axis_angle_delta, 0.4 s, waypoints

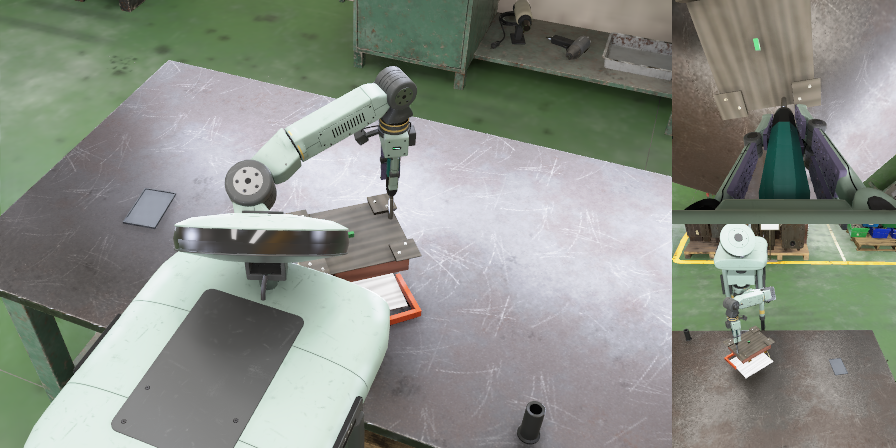R 756 5 315, 3 1 -100, 87 49 3, 27. Base. Camera -529 -409 1448, 67 29 -69, 39 -92 -1

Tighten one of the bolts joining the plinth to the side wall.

position: 0.0 0.0 0.4; rotation: -0.48 0.88 0.04 0.7; gripper: 0.0
